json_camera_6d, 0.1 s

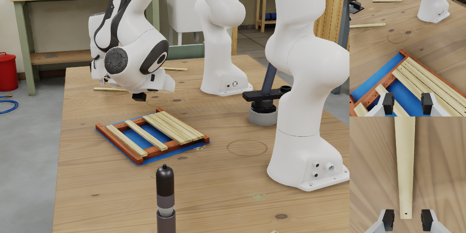R -303 -154 1820, 2 92 40, -15 40 -90, 36. L -87 -89 1349, 23 19 96, 96 9 -25, 36. Camera 625, -2 -92 -40
{"right": {"position": [-0.303, -0.154, 1.820], "rotation": [0.988, 0.045, -0.149, -0.155, 0.397, -0.905], "gripper": 0.036}, "left": {"position": [-0.087, -0.089, 1.349], "rotation": [0.137, -0.977, 0.165, 0.965, 0.094, -0.246], "gripper": 0.036}}

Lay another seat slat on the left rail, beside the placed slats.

{"right": {"position": [-0.303, -0.154, 1.820], "rotation": [0.988, 0.046, -0.150, -0.156, 0.398, -0.904], "gripper": 0.036}, "left": {"position": [-0.091, -0.093, 1.341], "rotation": [0.040, -0.999, 0.022, 0.992, 0.037, -0.121], "gripper": 0.036}}
